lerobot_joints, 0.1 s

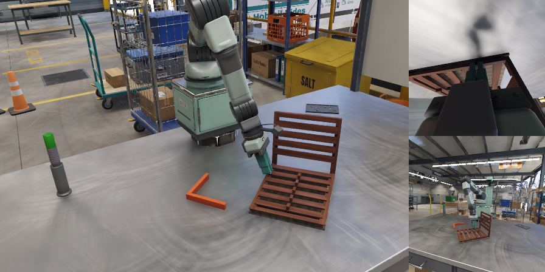R joints 27 57 22 134 5 -21 121, 373 -11 35, 27 22 -94, -62 79 1, 6. Camera 1164 -625 656, -80 40 -44, 47 88 -6
{"j1.pos": 26.7, "j2.pos": 56.6, "j3.pos": 22.2, "j4.pos": 133.6, "j5.pos": 4.7, "j6.pos": -20.6, "j7.pos": 121.5, "grip.pos": 7}

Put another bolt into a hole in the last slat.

{"j1.pos": 26.6, "j2.pos": 56.8, "j3.pos": 22.1, "j4.pos": 133.5, "j5.pos": 4.6, "j6.pos": -20.8, "j7.pos": 121.4, "grip.pos": 4}
